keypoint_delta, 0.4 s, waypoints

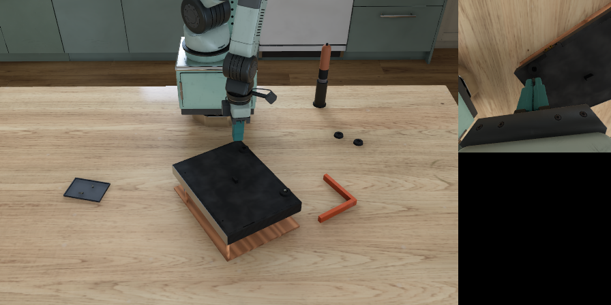R 15 882 1130, -3 100 0, 15 0 -99, 6. Camera 1033, -1 64 77, 100 1 0

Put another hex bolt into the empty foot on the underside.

R509507499507501495505501507
